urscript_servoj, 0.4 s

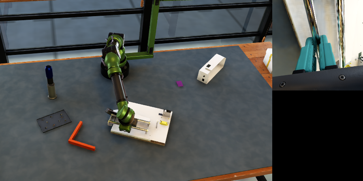R joints 18 63 26 52 -49 116 -100, 486 -25 59, -42 22 -88, -79 41 47, 12. Camera 1477 -307 1243, -70 21 -68, 23 97 7
servoj([0.3153, 1.0988, 0.4493, 0.9014, -0.8516, 2.0191, -1.7442])
rq_move(222)

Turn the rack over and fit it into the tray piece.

servoj([0.2638, 1.1762, 0.4311, 0.7692, -0.8809, 2.0835, -1.7781])
rq_move(254)
